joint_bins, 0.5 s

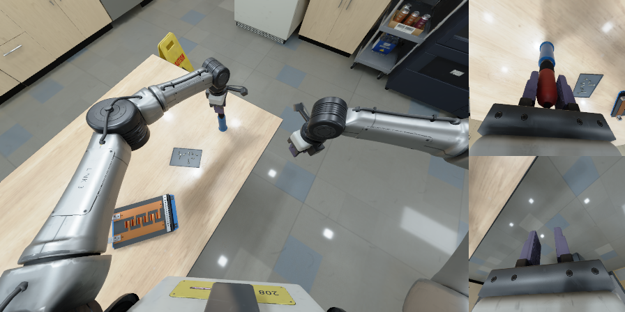R joints 97 48 -106 121 89 -78 46, 440 -201 254, 0 0 -100, 44 -90 0, 27. L joints 81 13 -94 55 86 -80 -56, 661 89 173, 0 -1 -100, -99 16 0, 30. Torso joints 371. Base. Camera 216 3 734, 36 2 -93, 5 -100 0

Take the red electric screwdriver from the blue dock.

129 128 129 128 129 127 128 73 137 131 129 135 133 120 131 0 126 128 128 128
